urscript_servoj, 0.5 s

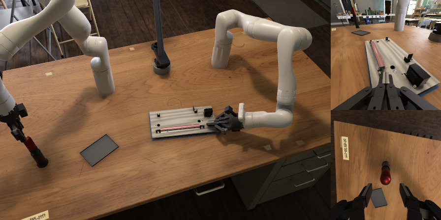R joints -24 30 33 84 -17 71 -21, 407 -677 239, 0 0 -100, -99 -17 0, 60. L joints -9 70 -15 79 -40 77 146, 470 94 46, -47 -78 -41, -86 52 0, 0. Camera 1155 -357 1109, -60 20 -77, 31 95 0
servoj([-0.4239, 0.5195, 0.5820, 1.4640, -0.2914, 1.2448, -0.3621]) # right
rq_move(76) # right
servoj([-0.1554, 1.2226, -0.2608, 1.3827, -0.7026, 1.3489, 2.5470]) # left
rq_move(255) # left

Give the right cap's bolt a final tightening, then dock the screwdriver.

servoj([-0.4371, 0.5711, 0.5591, 1.5527, -0.3252, 1.1109, -0.3308]) # right
